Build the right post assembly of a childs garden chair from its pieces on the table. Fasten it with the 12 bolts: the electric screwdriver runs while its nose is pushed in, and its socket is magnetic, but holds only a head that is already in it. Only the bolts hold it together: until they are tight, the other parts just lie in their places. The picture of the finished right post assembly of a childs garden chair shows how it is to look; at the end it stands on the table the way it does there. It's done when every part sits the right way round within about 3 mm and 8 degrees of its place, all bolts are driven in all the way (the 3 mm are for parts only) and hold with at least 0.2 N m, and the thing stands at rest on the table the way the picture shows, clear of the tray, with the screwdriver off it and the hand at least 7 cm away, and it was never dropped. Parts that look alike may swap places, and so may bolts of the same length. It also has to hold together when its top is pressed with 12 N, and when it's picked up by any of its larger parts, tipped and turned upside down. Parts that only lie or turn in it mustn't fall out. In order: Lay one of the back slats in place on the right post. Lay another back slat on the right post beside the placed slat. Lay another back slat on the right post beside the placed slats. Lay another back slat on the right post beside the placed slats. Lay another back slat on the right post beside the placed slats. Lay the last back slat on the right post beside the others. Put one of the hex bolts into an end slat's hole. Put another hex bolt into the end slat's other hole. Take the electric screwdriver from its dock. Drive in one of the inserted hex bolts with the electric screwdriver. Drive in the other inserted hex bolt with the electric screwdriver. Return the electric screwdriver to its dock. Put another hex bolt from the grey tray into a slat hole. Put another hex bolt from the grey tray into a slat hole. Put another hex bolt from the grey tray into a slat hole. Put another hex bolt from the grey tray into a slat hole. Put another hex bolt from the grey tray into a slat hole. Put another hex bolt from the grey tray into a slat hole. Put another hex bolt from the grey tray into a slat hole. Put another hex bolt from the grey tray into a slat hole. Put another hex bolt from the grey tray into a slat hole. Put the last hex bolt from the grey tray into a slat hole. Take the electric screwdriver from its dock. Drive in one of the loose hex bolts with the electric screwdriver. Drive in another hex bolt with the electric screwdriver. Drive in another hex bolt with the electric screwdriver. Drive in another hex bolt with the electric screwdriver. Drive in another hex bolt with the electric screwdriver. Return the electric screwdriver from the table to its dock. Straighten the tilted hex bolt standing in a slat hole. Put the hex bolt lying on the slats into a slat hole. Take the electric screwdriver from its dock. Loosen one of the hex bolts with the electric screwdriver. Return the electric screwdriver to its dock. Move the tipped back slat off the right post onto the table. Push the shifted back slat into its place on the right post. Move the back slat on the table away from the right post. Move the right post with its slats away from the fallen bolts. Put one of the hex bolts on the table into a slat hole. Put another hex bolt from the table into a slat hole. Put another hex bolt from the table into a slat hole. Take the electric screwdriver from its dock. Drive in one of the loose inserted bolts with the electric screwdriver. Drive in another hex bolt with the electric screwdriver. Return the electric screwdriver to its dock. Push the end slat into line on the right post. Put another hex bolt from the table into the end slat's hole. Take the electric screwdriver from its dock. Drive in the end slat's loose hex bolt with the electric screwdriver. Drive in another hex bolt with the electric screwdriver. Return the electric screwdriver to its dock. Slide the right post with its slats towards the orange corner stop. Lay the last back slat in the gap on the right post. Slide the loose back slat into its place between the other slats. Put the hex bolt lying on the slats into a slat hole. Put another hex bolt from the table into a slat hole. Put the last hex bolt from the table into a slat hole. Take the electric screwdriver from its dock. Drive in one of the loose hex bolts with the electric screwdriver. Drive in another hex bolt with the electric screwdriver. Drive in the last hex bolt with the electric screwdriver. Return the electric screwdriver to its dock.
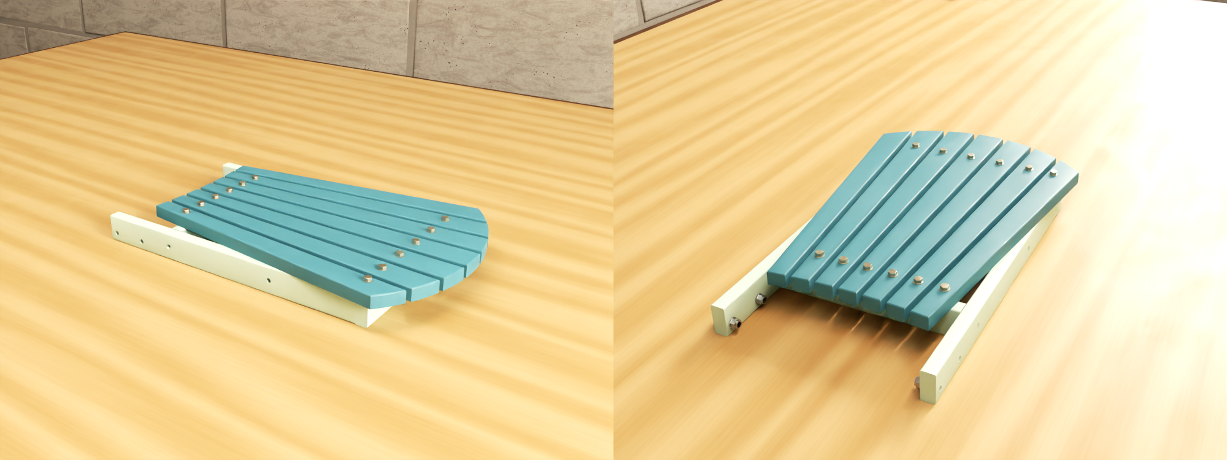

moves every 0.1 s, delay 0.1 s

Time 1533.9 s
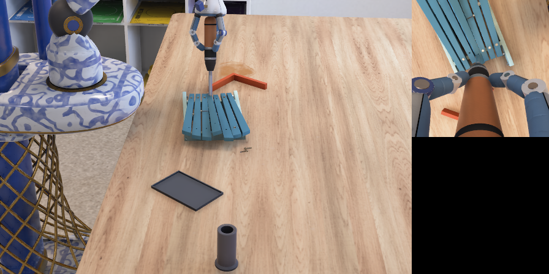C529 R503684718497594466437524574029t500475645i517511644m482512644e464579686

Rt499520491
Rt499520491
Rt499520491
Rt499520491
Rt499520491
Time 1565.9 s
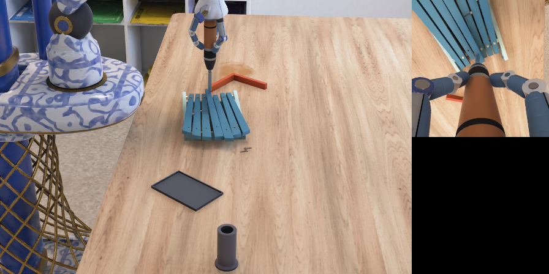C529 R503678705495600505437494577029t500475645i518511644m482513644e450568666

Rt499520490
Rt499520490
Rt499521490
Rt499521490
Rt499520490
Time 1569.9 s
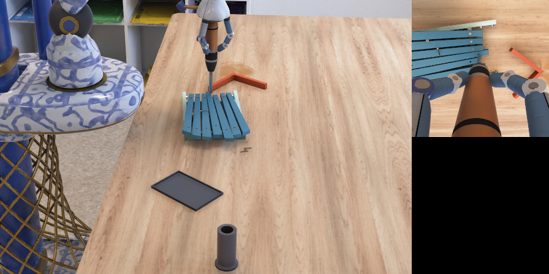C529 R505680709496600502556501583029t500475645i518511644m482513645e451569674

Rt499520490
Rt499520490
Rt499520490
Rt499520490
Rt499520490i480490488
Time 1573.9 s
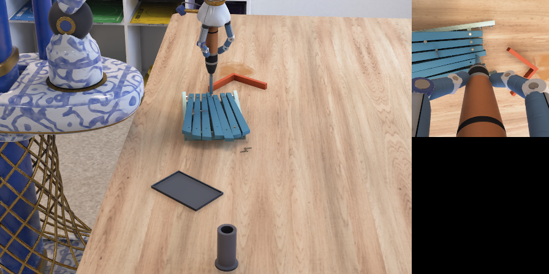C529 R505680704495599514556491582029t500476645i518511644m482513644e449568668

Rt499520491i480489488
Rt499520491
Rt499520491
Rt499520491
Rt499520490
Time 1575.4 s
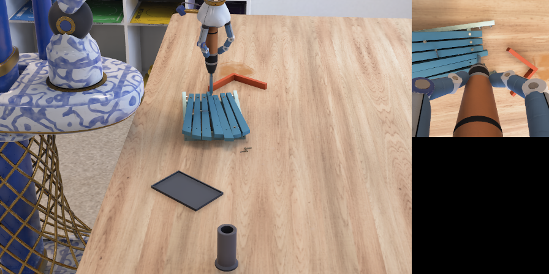C529 R505681704495599515556491582029t500475645i518511644m482513644e449568668

Rt499520491i481489489
Rt499520491m524483484
Rt499520491
Rt499520490
Rt499521490
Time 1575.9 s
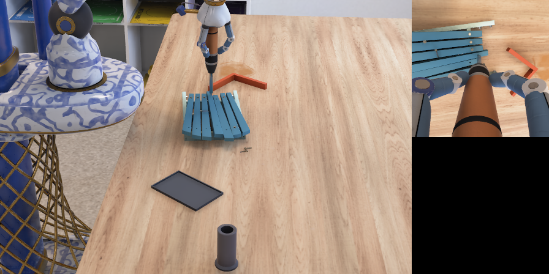C529 R505681704495599515556491582029t500475645i518511644m483513644e449568668

Rt499521490
Rt499521490
Rt499520490m523482484
Rt499521490
Rt499521490
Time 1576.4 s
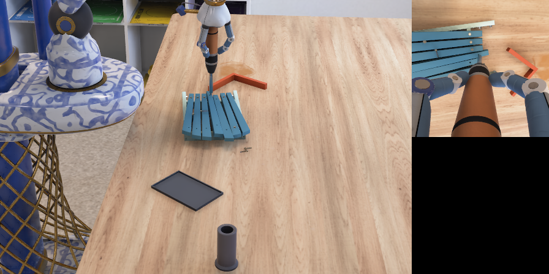C529 R505681704495599515556491582029t500475645i518511644m483513644e449568668

Rt499521490
Rt499521490
Rt499521490
Rt499520490
Rt499521490
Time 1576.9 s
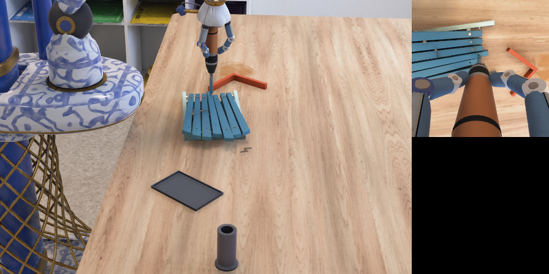C529 R505681704495599515556491582029t500475645i518511644m483513644e449568668

Rt499521490
Rt499521490
Rt499521490i481490489
Rt499521490
Rt499521490
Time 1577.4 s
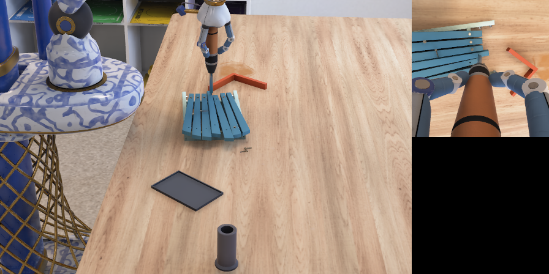C529 R505681704495599515556491582029t500475645i518511644m483513644e449568668

Rt499521490
Rt499521490
Rt499521490
Rt499521490
Rt499521490
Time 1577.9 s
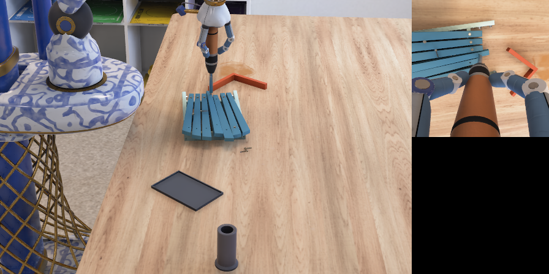C529 R505681704495599515556491582029t500475645i518511644m482513644e449568668

Rt499521490
Rt499521490
Rt499521490
Rt499521490
Rt499521490
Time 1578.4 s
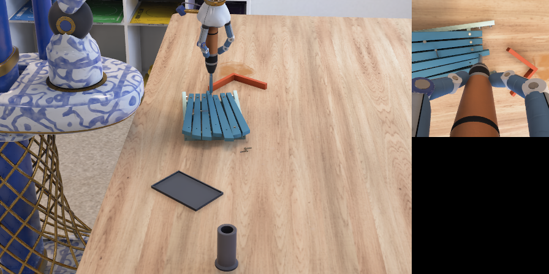C529 R505681704495599515556491582029t500475645i518511644m482513644e449568668

Rt499521490
Rt499521490
Rt499521490
Rt499521490
Rt499521490
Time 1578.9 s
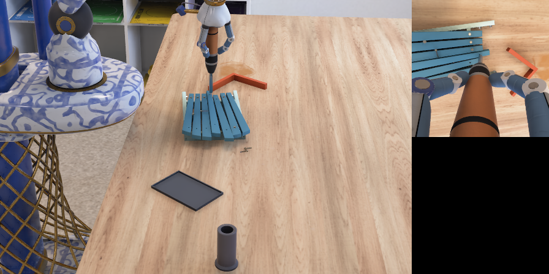C529 R505681704495599515556491582029t500475645i518511644m482513644e449568668

Rt499521490
Rt499521490
Rt499521490
R500499500501500500500t499521490
R500499498503500500500t499521490m523482483
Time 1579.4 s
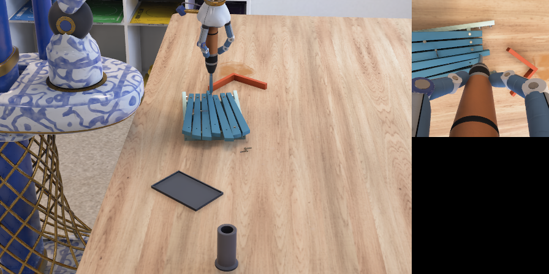C529 R505681704495599515556491582029t500475645i518511644m483513644e449568668

R499500495504500500500t499521490
R500500493505500500500t499521490
R500500493505500500500t499521490m523482484
R500501493505500500500t499521490
R500501493505500500500t499520490m522483484
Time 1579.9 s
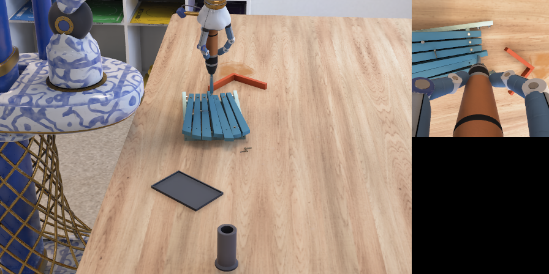C529 R505681702494597522556485581029t500475645i518511644m483513644e449568665

R500501493505500501500t499520490
R500502493505500501500t499520490m523482484
R500502494505500500500t499520491m522482485
R500502494505500500500t499520491
R500502493504500500500t499520491
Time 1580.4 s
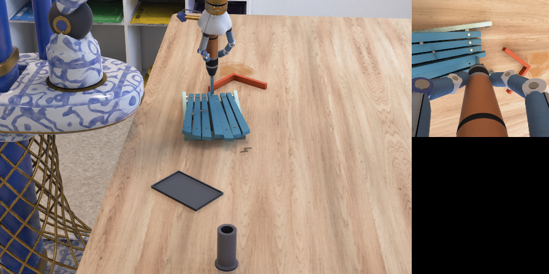C529 R505681699494595530556479580029t500476645i519511644m483513644e450568662

R500502493505500500500t499520491
R500503494505500500500t499520491
R500503494505500500500t499520491
R500503494505500500500t499520491i480490488
R500498501499500500500t499520491
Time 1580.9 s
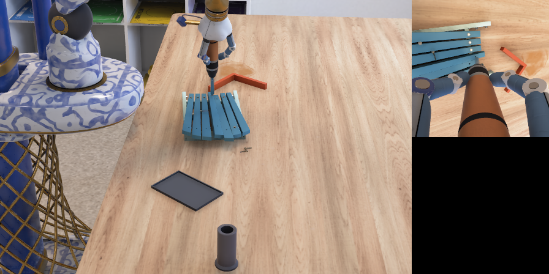C529 R505682696493592538556472578029t500476645i519511644m483513644e451569657

Rt499520491i479489488m521482485
Rt499520491
Rt499520491
Rt499520491
Rt499520491
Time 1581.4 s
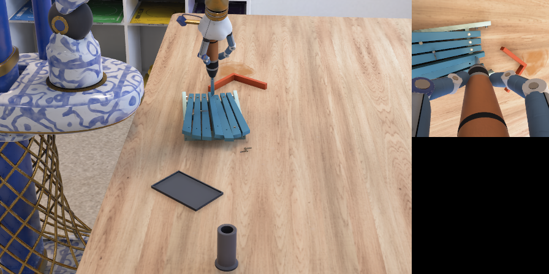C529 R505682696494593536556473578029t500476645i518511644m483513644e450569658

Rt499520491
Rt499520491
Rt499520491
Rt499520491
Rt499520491
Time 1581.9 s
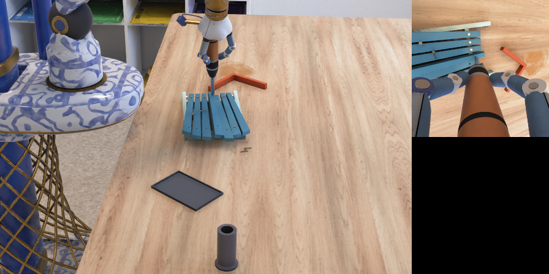C529 R505682696493593536556473578029t500476645i518511644m483513644e450569658

Rt499520491m522482485
Rt499520491
Rt499520491
R500500500t499520491
Rt499520491
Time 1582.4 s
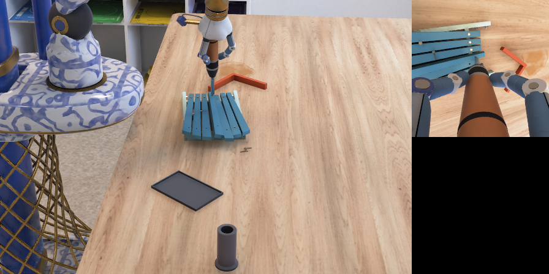C529 R505682696494593536556473578029t500475645i518511644m483513644e450569658

Rt499520490
Rt499520491
Rt499520491
Rt499520491
Rt499520491
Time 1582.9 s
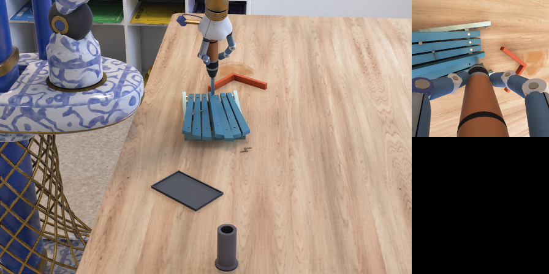C529 R505682696494593537556473578029t500475645i518511644m483513644e450569658

Rt499520491
Rt499520491
Rt499520491
Rt499520491
Rt499520490i479489487
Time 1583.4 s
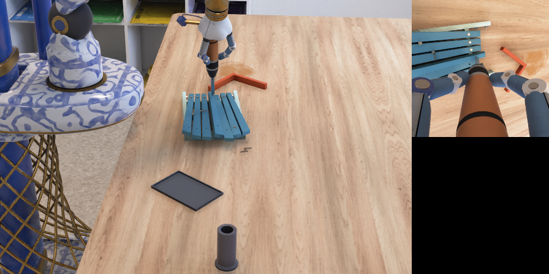C529 R505682696494593537556473578029t500475645i518511644m483513644e450569658

Rt499520490
Rt499520490
Rt499520490m522483485
Rt499520490
Rt499520490
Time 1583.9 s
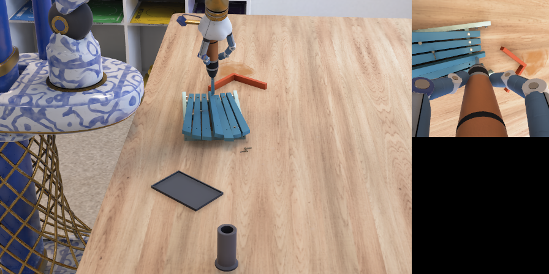C529 R505682696494593537556473578029t500475645i518511644m483512644e451569658

Rt499520490
Rt499520490
Rt499520490
Rt499521490
Rt499521490
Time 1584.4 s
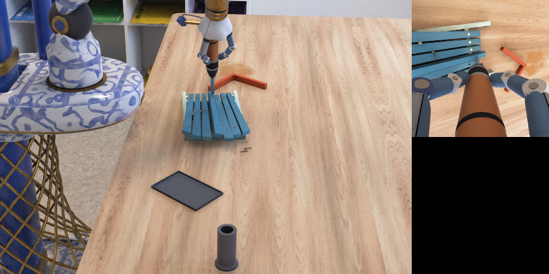C529 R505682696494593537556473578029t500475645i518511644m482512644e451569658

Rt499521491i480488488
Rt499521491
Rt499521490
Rt499521490
Rt499521490
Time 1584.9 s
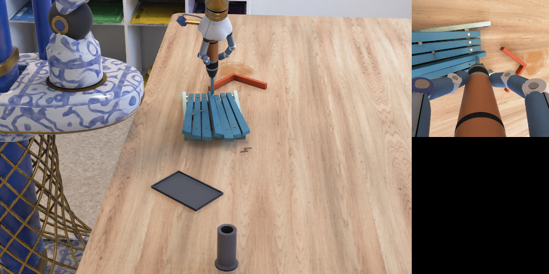C529 R505682696493593537556473578029t500475645i518511644m482512644e451569658

Rt499521490
Rt499521490
Rt499521490
Rt499521490
Rt499521490
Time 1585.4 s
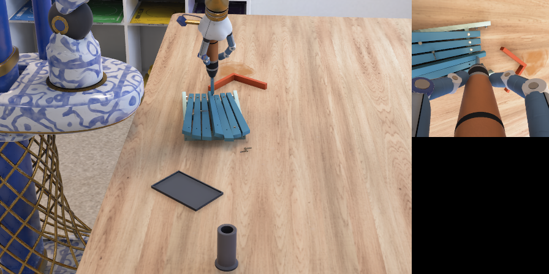C529 R505682696493593537556473578029t500475645i518511644m483512644e451569658

Rt499521490m522484486
Rt499521490
Rt499521490
Rt499521490
Rt499521490
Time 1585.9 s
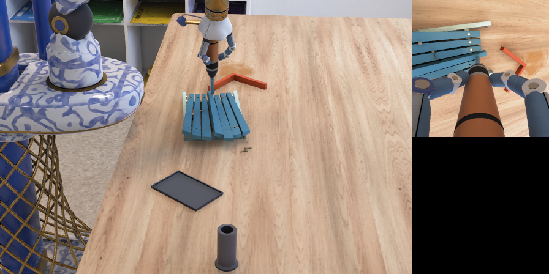C529 R505682696493593537556473578029t500475645i518511644m482512644e451569658

Rt499521490
Rt499521490
Rt499521490i480488488
Rt499521490
Rt499521490
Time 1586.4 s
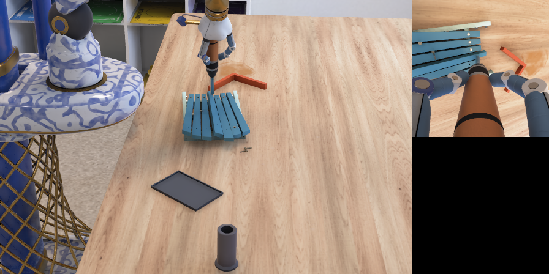C529 R505682696493593537556473578029t500475645i518511644m482512644e451569658

Rt499521490
Rt499521490
R500500498501500500500t499521490
R500501495503500501500t499521490
R500502493505500501500t499521490
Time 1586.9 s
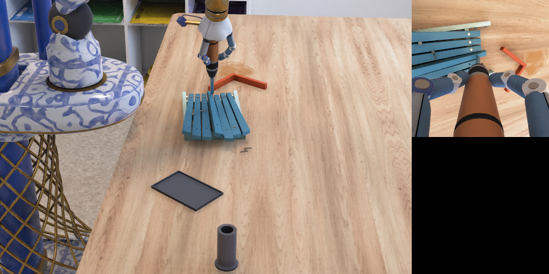C529 R505682696493592537556472578029t500475645i518511644m482512644e451569658

R501502493506500500500t499521490
R500502494505499500500t499521490
R500502494505499501500t499521490
R501503494505500501500t499521490
R501503494505500500500t499521490
